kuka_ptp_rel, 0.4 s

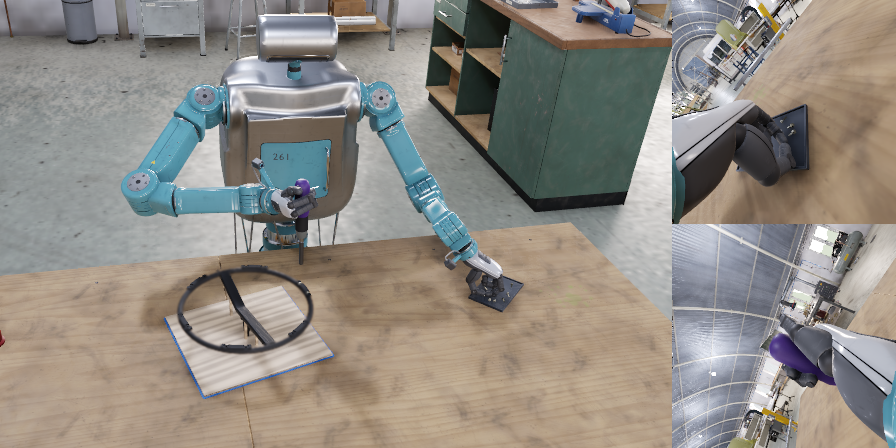R joints 67 40 -71 117 136 35 28, 560 -16 352, 23 89 40, 97 -24 -4, 0, tips 64 97 78, 21 30 79, 5 27 65. L joints 37 26 -14 86 -10 -97 74, 555 431 -1, 2 5 -100, -32 -95 -5, 0, tips 18 -40 105, 19 -53 107, 6 -45 63. Torso joints 236. Base. Camera 1866 -349 1093, -82 23 -52, 24 97 5

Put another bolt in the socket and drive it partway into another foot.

R: PTP_REL {A1 0.00, A2 0.05, A3 0.01, A4 0.09, A5 0.02, A6 0.03, A7 -0.02}
L: PTP_REL {A1 -1.32, A2 -8.95, A3 11.19, A4 0.88, A5 -10.81, A6 1.82, A7 -9.93}
L: SET_thumb({thumb_x 0.8, thumb_y -1.0, thumb_z 0.3})
L: SET_index({index_x 1.0, index_y 0.3, index_z -0.7})
